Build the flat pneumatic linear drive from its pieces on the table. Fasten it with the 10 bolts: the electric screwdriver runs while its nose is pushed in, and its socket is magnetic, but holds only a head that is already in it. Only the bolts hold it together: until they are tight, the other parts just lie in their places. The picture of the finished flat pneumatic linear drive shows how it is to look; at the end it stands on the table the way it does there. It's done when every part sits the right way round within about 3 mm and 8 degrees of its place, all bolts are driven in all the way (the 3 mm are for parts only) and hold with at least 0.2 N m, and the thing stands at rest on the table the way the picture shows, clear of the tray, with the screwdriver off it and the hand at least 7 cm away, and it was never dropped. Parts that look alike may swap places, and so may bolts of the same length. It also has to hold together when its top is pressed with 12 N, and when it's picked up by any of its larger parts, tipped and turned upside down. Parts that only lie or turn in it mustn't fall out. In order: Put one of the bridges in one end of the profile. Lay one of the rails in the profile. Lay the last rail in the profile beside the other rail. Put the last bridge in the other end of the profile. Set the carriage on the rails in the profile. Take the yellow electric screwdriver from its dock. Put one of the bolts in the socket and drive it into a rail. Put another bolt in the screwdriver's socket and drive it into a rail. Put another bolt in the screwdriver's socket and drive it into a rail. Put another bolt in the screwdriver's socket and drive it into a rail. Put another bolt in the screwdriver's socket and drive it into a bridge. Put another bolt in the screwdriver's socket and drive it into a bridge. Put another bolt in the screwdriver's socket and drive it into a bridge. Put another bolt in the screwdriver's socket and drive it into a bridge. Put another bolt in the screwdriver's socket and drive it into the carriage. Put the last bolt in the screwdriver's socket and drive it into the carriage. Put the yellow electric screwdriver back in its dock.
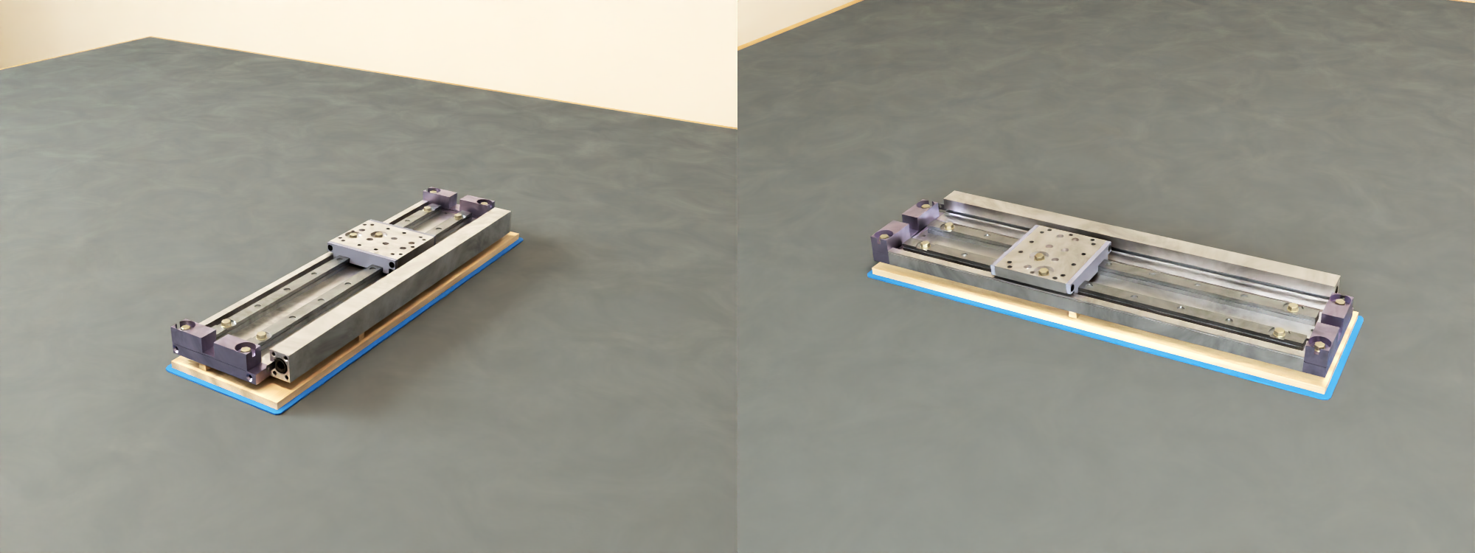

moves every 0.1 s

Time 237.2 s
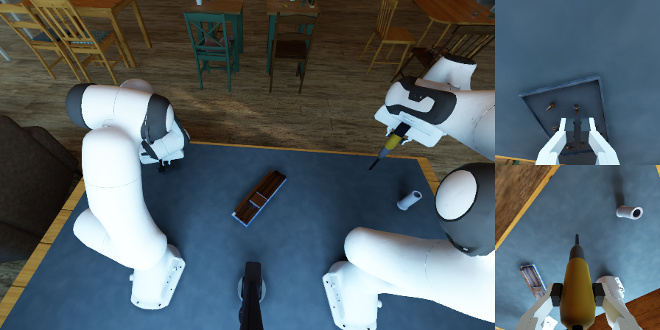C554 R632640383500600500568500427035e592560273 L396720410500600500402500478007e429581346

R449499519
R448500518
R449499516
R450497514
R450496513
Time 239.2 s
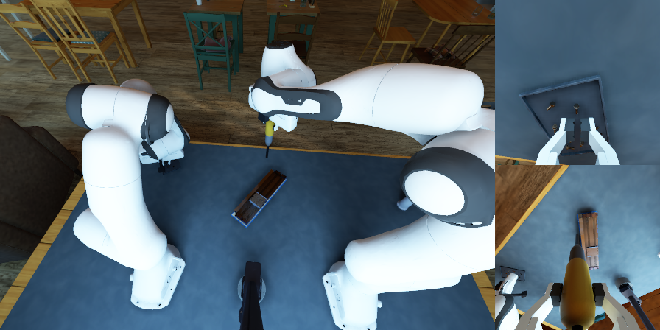C554 R519638396501600500569499428035e585563298 L396720410500600500402500478007e429581346

R448499493
R450498495
R453498497
R461500497
R469501498e493510518
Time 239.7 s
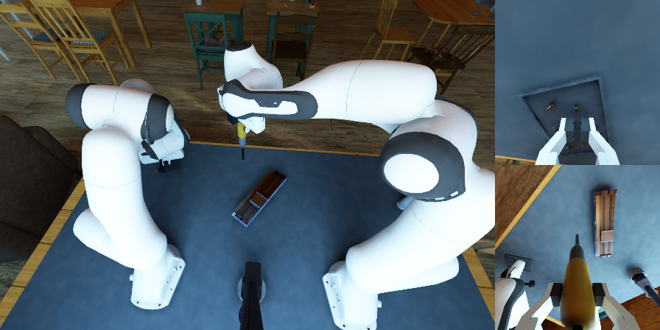C554 R494638393501600500569499428035e579568311 L396720410500600500402500478007e429581346

R475501499
R482501500
R490500500
hold
hold
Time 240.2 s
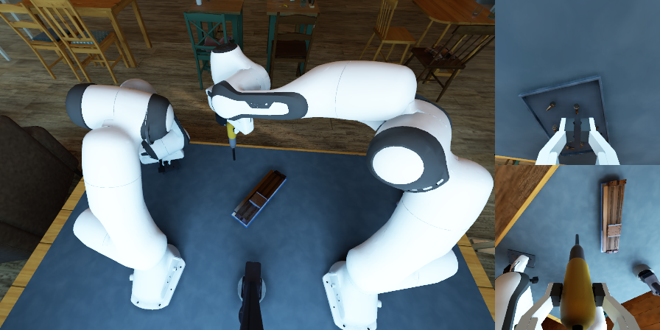C554 R486639393500600500569500428035e577572316 L396720410500600500402500478007e429581346

hold
hold
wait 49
L500503501500499500500
L500507501500498500500
L500507501
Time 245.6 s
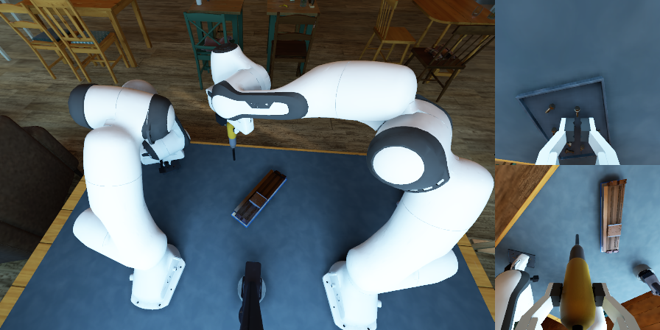C554 R486639393500600500569500428035e577571316 L396722410500600500403500477007e429582348

L499504500
L500502500
L501502500
L501502501
L500502501
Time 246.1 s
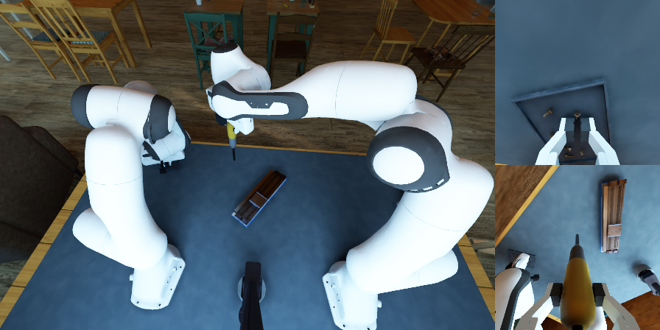C554 R486639393500600500569500428035e577571316 L396723410500600500403500477007e429583349

L499501500
L499501500
L500501500
L501501500
L500501500
hold
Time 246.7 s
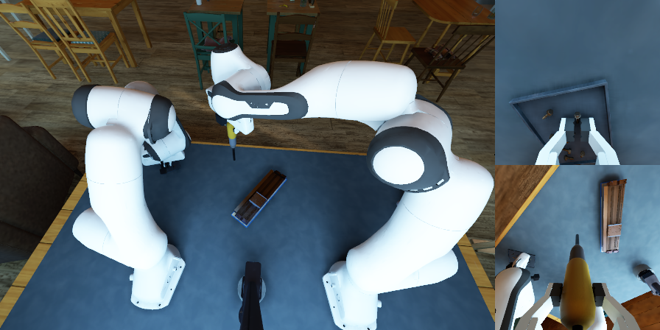C554 R486639393500600500569500428035e577571316 L396724410500600500403500477007e429583349

hold
hold
hold
L500500500500500500493
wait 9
L500499500
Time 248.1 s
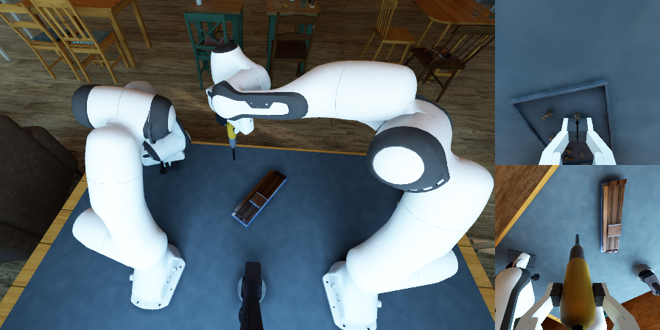C554 R486639393500600500569500428035e577571316 L396724410500600500403500477002e428583349

L501491500
L503481500500499499500
L510474499500497496500
L518474496498493492500
L530478494497488486500
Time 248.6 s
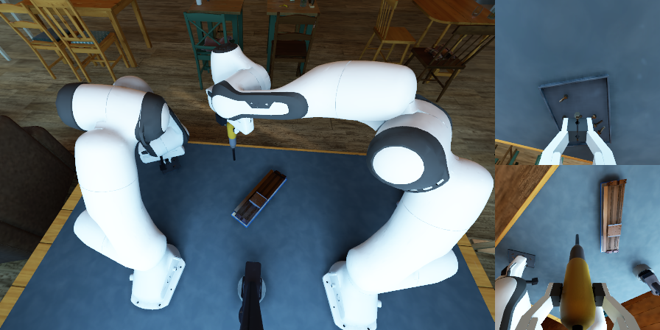C554 R486639393500600500569500428035e577571316 L400714410506600500404506471002e428576342

L539483491495483480500e493487483
L544488490493480477500
L546490491491481476500
L546491492489482477500
L546489492488482477500
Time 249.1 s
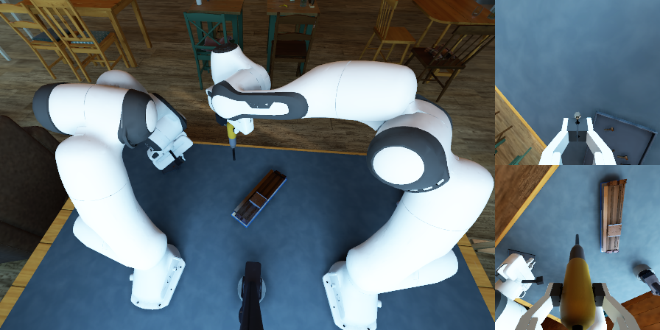C554 R486639393500600500569500428035e577571316 L421708406540592497425531442002e424572335

L545489491487483476500
L544490489485484476500
L544491489483485477500
L545490491483486477500
L544489492482488477500
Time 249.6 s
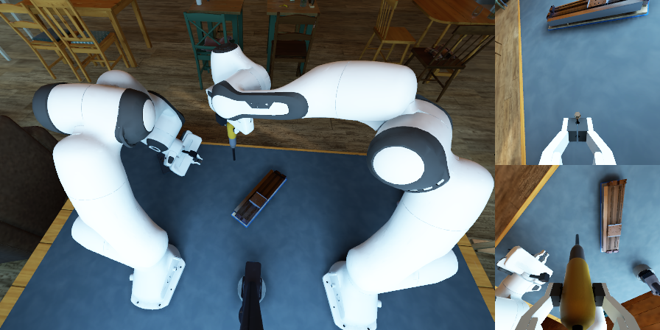C554 R486639393500600500569500428035e577571316 L447702400578563494465534413002e423572336

L544488491480489477500
L544489490479491477500
L544490490479492477500
L541492490481494480500
L537493491484496483500
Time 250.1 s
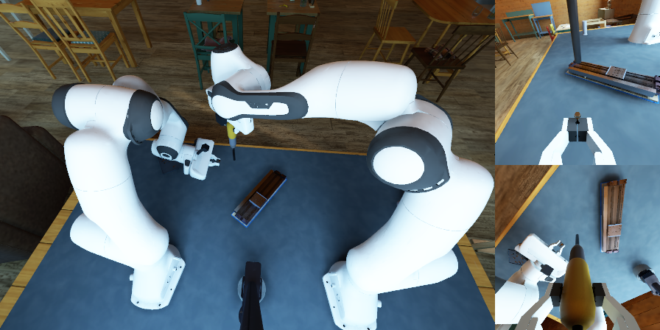C554 R486639393500600500569500428035e577571316 L468697396596528492489510401002e425577343

L534495494491498489500e511508508
L531499496
L526500496499500499500
L519501496
L511501498
